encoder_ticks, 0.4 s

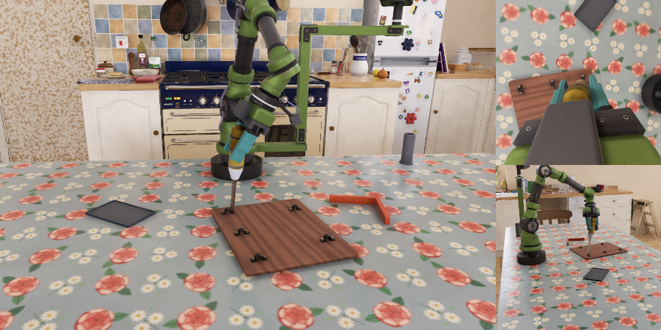R joints -23 15 -13 107 -50 81 74, 369 -30 178, -4 -49 -87, -96 -21 16, 41. Camera 1259 -83 433, -95 9 -31, 9 100 1
1788,2224,1897,3262,1479,2970,2892,41

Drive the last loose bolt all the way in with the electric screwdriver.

1787,2220,1898,3267,1480,2959,2901,1
